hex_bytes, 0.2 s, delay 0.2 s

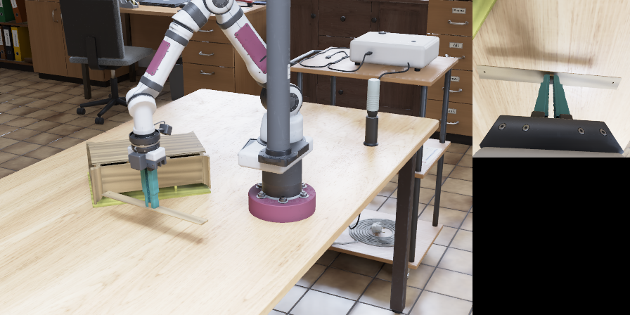R -211 672 1490, 3 100 5, 83 0 -56, 7. Camera 1517, -1 35 93, 100 2 0

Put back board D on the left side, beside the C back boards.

88376D7337DC7F09C1FFF
